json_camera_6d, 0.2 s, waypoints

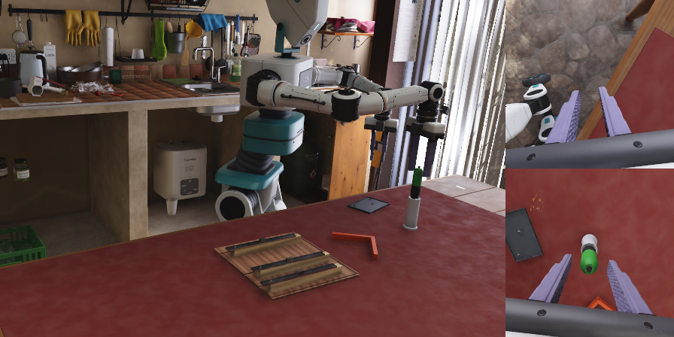R 544 5 1783, -5 95 30, 41 29 -86, 60. L 512 -43 2246, -5 95 29, 93 15 -33, 32. Base. Camera 702, 5 -95 -29
{"right": {"position": [0.544, 0.005, 1.783], "rotation": [0.910, -0.077, 0.406, 0.411, 0.290, -0.864], "gripper": 0.060}, "left": {"position": [0.512, -0.043, 2.246], "rotation": [0.354, -0.257, 0.899, 0.934, 0.148, -0.325], "gripper": 0.032}, "base": [0.000, 0.000, 0.000]}

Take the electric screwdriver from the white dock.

{"right": {"position": [0.543, 0.010, 1.784], "rotation": [0.915, -0.074, 0.396, 0.400, 0.287, -0.871], "gripper": 0.060}, "left": {"position": [0.513, -0.043, 2.247], "rotation": [0.349, -0.255, 0.902, 0.936, 0.147, -0.321], "gripper": 0.032}, "base": [0.000, 0.000, 0.000]}
